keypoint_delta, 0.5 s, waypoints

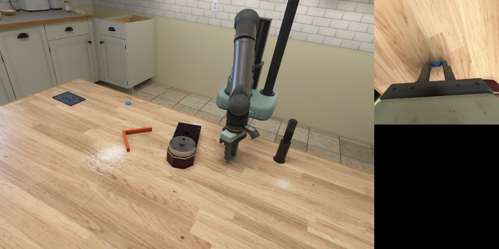R 220 589 731, 4 100 -3, -72 0 -69, 31. Base. Camera 617, 4 53 85, 100 -8 0

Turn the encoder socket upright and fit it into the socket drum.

R542516458422482567434481578 B500501500
